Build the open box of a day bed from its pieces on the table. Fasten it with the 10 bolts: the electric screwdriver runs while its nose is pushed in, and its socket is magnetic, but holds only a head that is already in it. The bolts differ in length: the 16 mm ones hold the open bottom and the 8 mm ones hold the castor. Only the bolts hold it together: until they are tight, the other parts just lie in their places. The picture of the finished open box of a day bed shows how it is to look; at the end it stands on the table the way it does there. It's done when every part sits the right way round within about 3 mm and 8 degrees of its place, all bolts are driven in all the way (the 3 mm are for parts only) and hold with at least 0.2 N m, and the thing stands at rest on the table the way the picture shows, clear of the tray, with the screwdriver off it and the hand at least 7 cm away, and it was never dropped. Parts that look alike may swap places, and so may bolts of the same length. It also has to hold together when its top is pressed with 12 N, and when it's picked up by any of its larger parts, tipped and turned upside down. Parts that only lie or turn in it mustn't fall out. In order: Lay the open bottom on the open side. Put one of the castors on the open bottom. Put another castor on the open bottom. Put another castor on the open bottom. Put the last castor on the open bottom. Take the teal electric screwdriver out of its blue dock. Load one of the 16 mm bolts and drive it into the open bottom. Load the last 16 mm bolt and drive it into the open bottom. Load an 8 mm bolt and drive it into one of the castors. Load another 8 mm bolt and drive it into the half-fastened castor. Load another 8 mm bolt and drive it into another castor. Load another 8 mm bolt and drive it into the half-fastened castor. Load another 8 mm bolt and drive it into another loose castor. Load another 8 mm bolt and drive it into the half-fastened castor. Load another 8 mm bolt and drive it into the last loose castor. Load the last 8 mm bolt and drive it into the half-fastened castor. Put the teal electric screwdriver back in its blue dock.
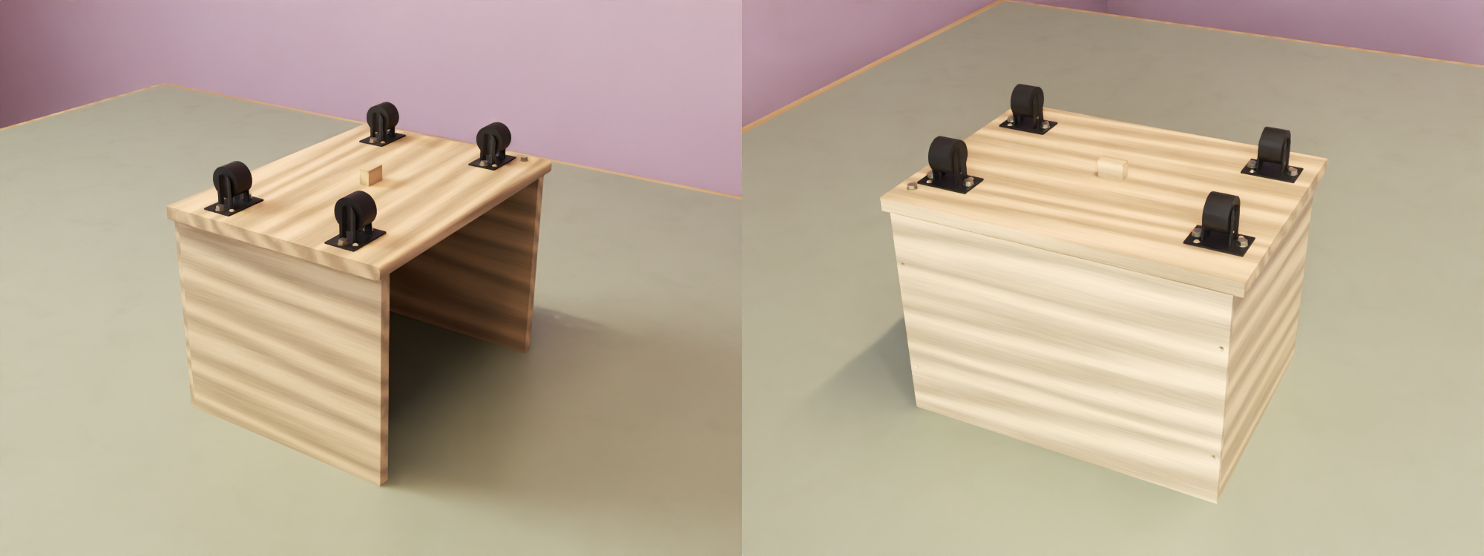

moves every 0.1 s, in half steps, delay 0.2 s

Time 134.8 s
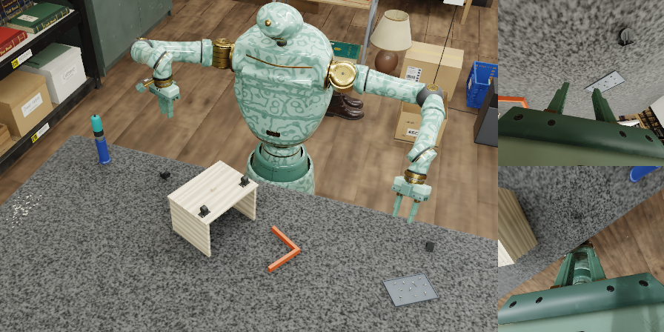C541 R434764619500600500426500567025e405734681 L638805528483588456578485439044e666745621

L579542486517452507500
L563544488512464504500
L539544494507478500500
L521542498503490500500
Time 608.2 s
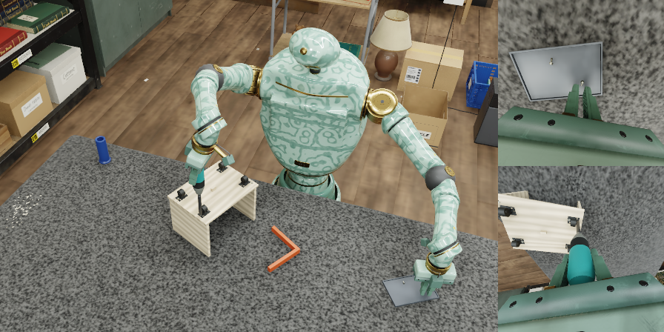C541 R467749520477597508467500406037e475706587 L644828476500600500599500489010e661772546

hold
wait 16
R500498503
R500502503 L502502501
R500506503 L502506501
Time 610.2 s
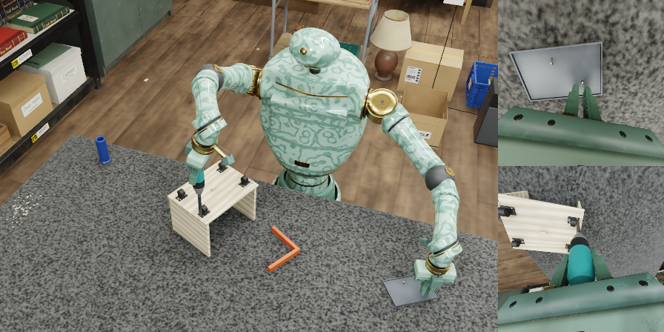C541 R467749520477597508467500406037e475706587 L644828476500600500599500489010e661772546

R500508503 L499510502
R499512502 L499510502
R499514502 L500508500
R499512502 L500504500
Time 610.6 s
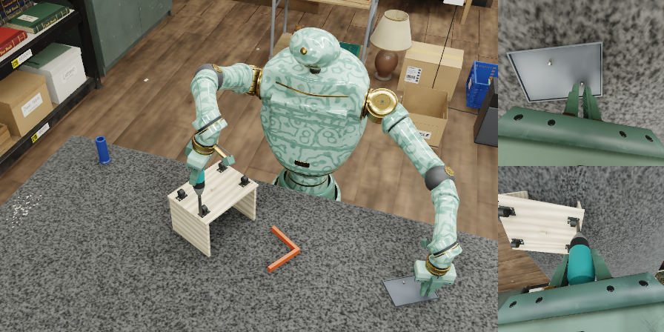C541 R468750520477597507467499406037e474706587 L644830476500600500599500489010e661773546

hold
L500500500500500500490
hold
R500510500
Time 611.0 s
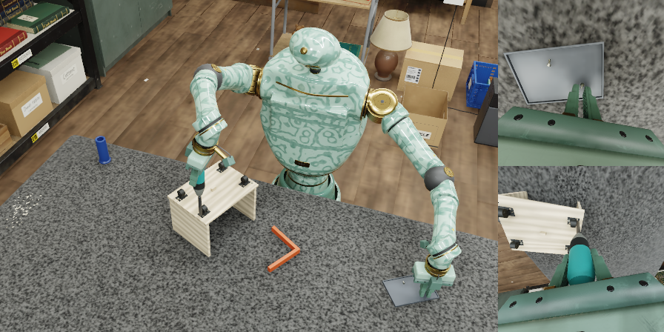C541 R468751520477597507467499406037e474707587 L644831476500600500599500489008e661773546

hold
hold
hold
hold
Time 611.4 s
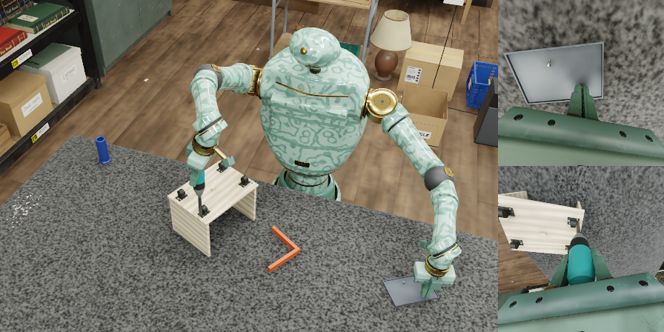C541 R468751520477597507467499406037e474707587 L644831476500600500599500489002e661773546

hold
R499510502
hold
hold
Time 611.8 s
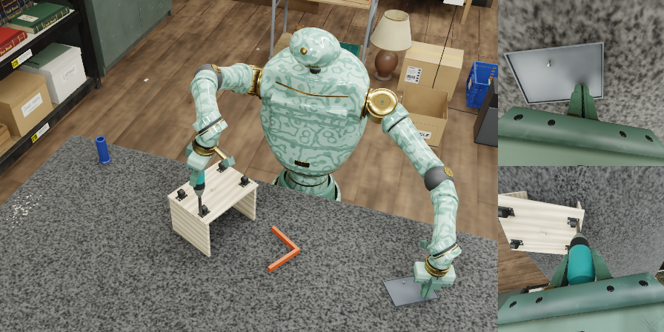C541 R468751520477597507467499406037e474707587 L644831476500600500599500489002e661773546

hold
hold
hold
hold
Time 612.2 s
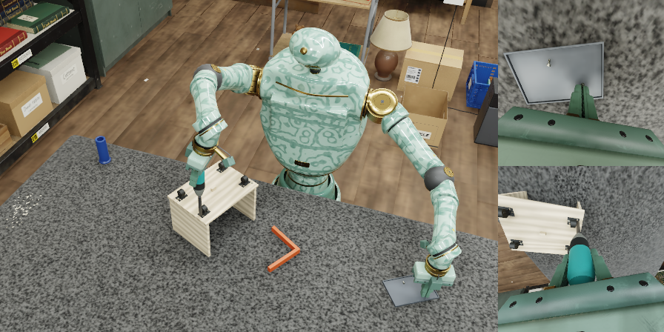C541 R468751520477597507467499406037e474707587 L644831476500600500599500489002e661773546

hold
hold
hold
hold
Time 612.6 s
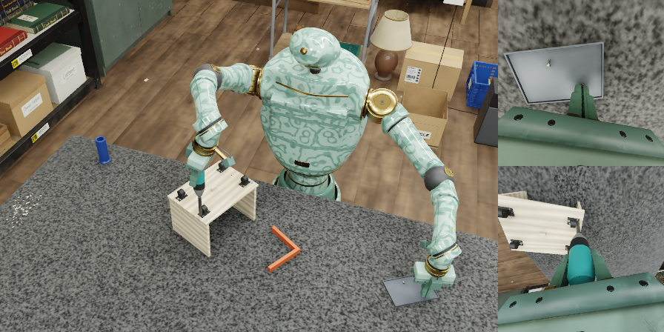C541 R468751520477597507467499406037e474707587 L644831476500600500599500489002e661773546

R497510500
hold
hold
hold
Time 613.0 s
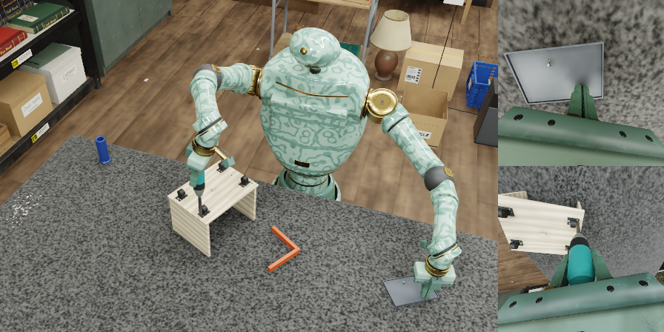C541 R468751520477597507467499406037e474707587 L644831476500600500599500489002e661773546

hold
hold
hold
R499508502
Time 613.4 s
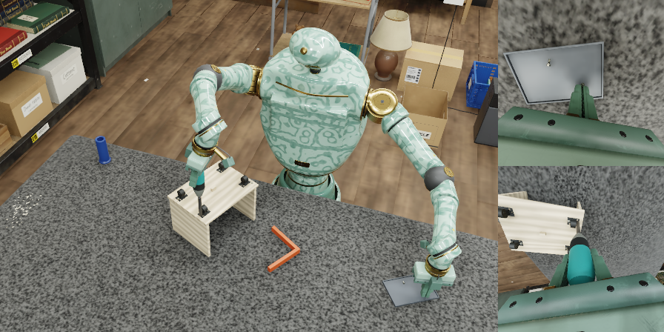C541 R468751520477597507467499406037e474707587 L644831476500600500599500489002e661773546

hold
hold
hold
hold
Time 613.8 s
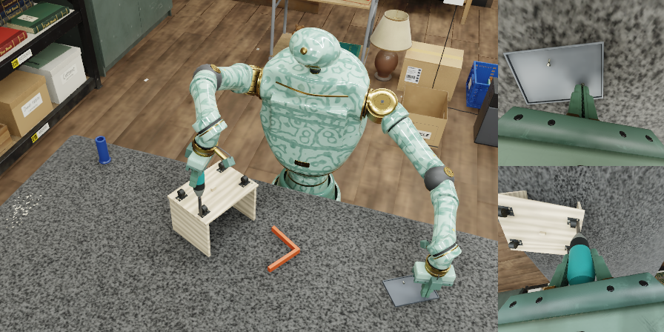C541 R468751520477597507467499406037e474707587 L644831476500600500599500489002e661773546

R499510502
hold
hold
hold
hold
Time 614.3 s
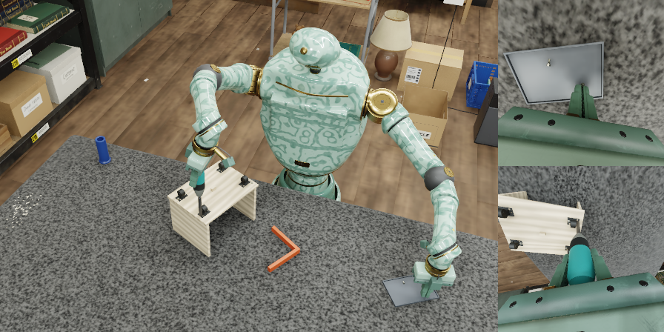C541 R468752520477597507467499406037e474707587 L644831476500600500599500489002e661773546

hold
hold
hold
hold
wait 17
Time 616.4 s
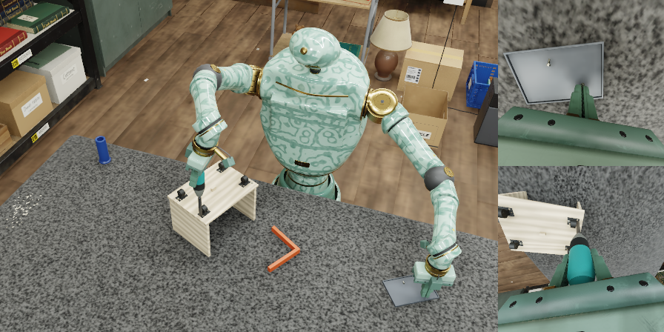C541 R468752520477597507467499406037e474707587 L644831476500600500599500489002e661773546

hold
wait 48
R498500499
R497458498 L497492500
R497424498 L496484502
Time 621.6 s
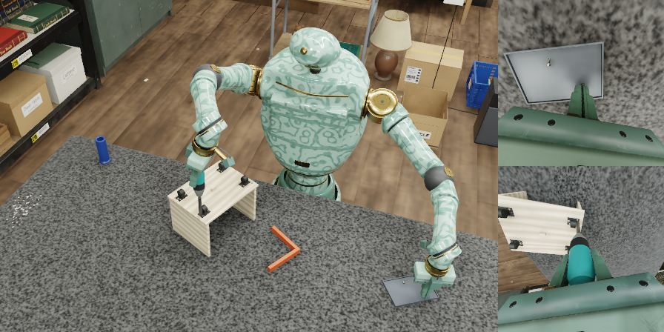C541 R468751520477597507467499406037e474707587 L644831476500600500599500489002e661773546

R504426501 L490472507500498503500
R518458506499498502500 L477464515505494506500
R533482512 L455462525509488511500
R553486519500496500500 L435464535514482518500
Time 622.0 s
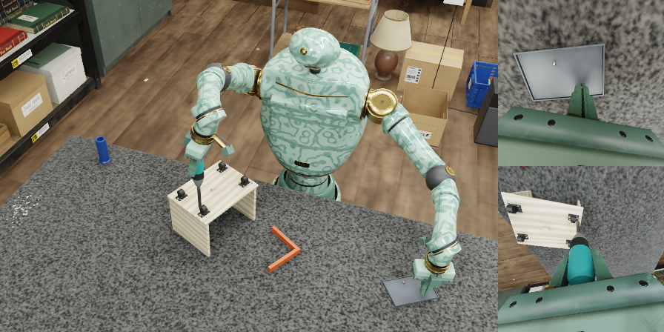C541 R469739520477597508467500406037e482704586 L642826477498600501600502491002e662771547

R579486527500494500500 L420468546518476523500
R597490533500492500500 L410468553520472527500
R604496533500490500500 L404472554523472526500
R601498534501490498500 L404472554524474525500
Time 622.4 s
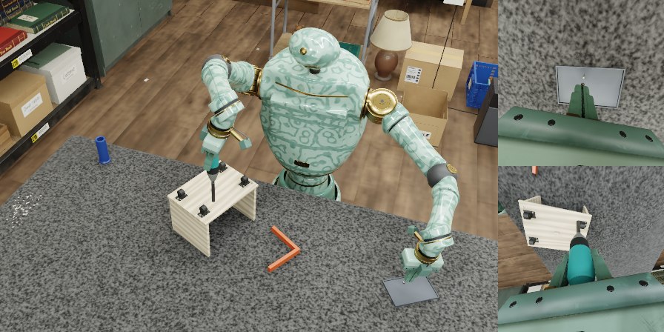C541 R484737525476597507471499404037e482697590 L626819486483598510598516509002e663770547

R603498535501492498500 L401472555526474526500e494508501
R603498535501492498500e518494498 L404472554527474524500
R606496534501492498500 L403472553530474524500
R599498530501492498500 L401472552530474524500
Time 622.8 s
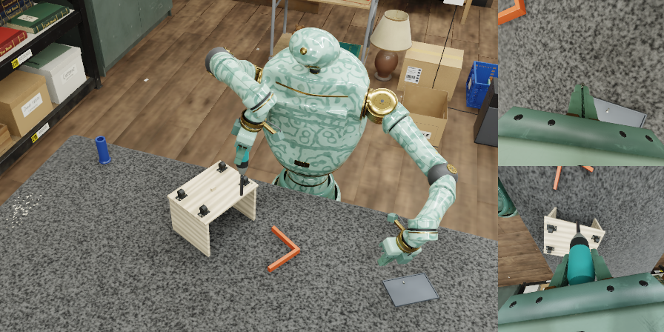C541 R505737531475597505478500402037e485694592 L605813497463590522590529531002e663771547

R585502526500492500500 L401470552531476522500
R568506522 L403470553532476521500
R546508515 L404470552532478521500
R526508509500498497500 L405470553535478520500
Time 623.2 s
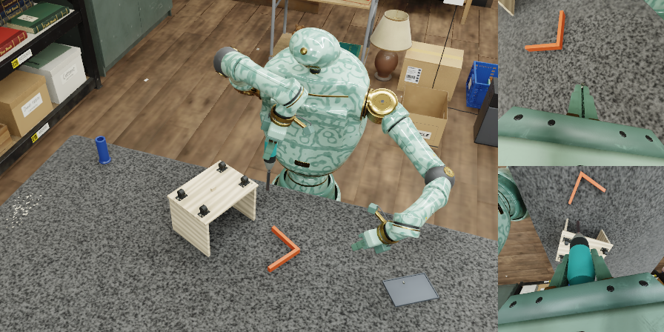C541 R523738537475597504483499401037e491693590 L585807507446578532578533553002e660773546

R511506505 L405468553535480520500e474530499
R503502502 L403468553536482518500
L403468553538482520500
L407468551539484518500
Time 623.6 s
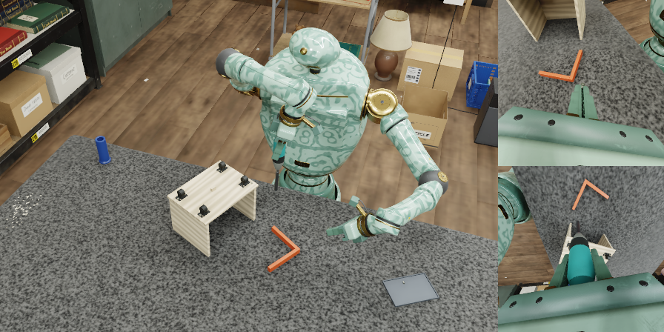C541 R527740538476597503484499401037e492694589 L565800518432561540565527571002e655778545

L407466551537486517500
L408466549537486517500
L411464549536488516500
L420466546532490513500
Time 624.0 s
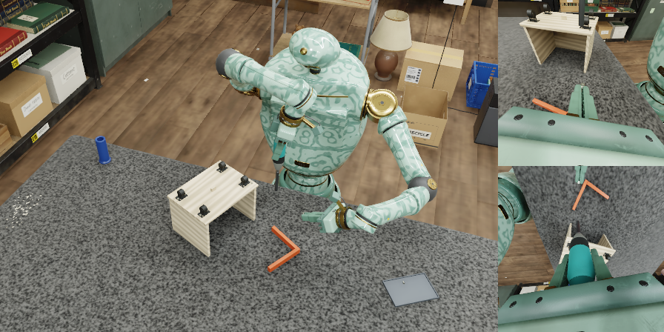C541 R527740538476597503484499401037e492694589 L545794528421540546555513583002e647784545

L433468538525492510500
L449472530517496507500e466518503
L467478518
L483484510503498502500
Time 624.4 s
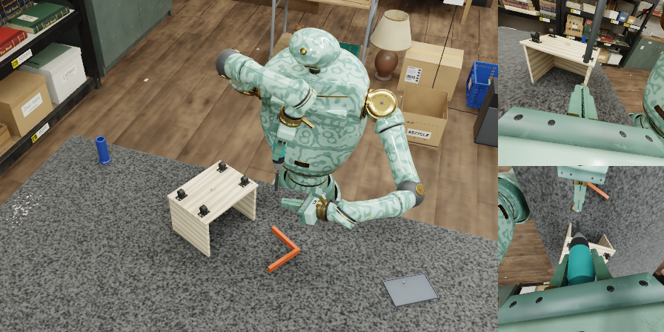C541 R527740538476597503484499401037e492694589 L531787536416525548550501586002e639788545

hold
hold
hold
hold
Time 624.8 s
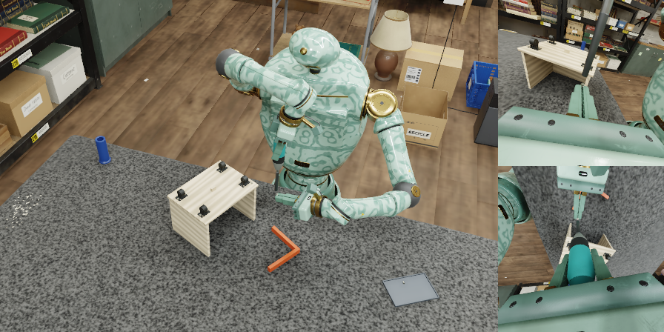C541 R527740538476597503484499401037e492694589 L529785537416524548549500587002e637789545

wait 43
R504502501
R506506499
R506510499
R504510501
R503508502
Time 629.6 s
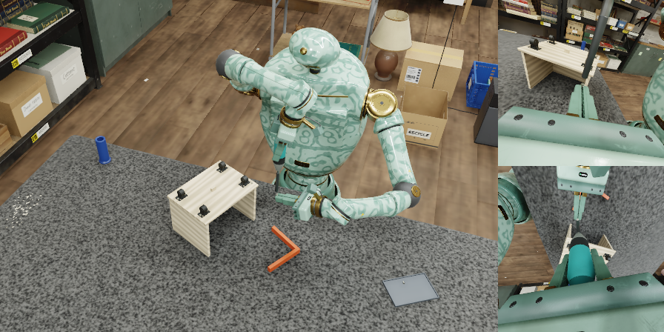C541 R527741537476597503484499401037e492695588 L529785537416524548549500587002e637789545

R502504501
R500502500
R500500500
R503500502
